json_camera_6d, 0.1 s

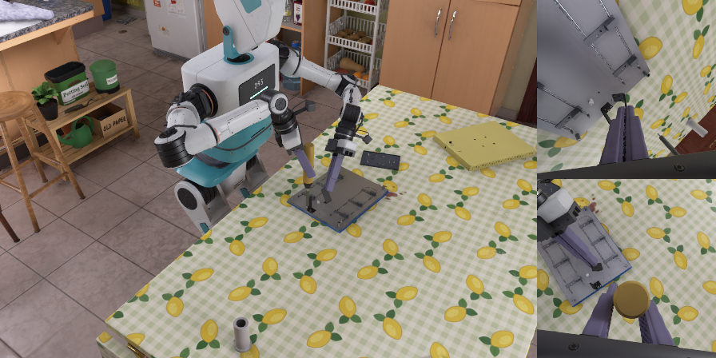R 125 -29 1515, 42 70 57, 6 61 -79, 31. L 203 29 1690, -28 96 2, 35 12 -93, 1. Base. Camera 1153, -2 -79 -61
{"right": {"position": [0.125, -0.029, 1.515], "rotation": [0.904, -0.371, -0.215, 0.060, 0.607, -0.793], "gripper": 0.031}, "left": {"position": [0.203, 0.029, 1.690], "rotation": [0.894, 0.257, 0.367, 0.346, 0.124, -0.930], "gripper": 0.001}, "base": [0.000, 0.000, 0.000]}

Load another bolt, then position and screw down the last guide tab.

{"right": {"position": [0.124, -0.029, 1.514], "rotation": [0.904, -0.370, -0.215, 0.060, 0.608, -0.792], "gripper": 0.000}, "left": {"position": [0.196, 0.036, 1.677], "rotation": [0.756, 0.258, 0.602, 0.551, 0.247, -0.797], "gripper": 0.000}, "base": [0.000, 0.000, 0.000]}
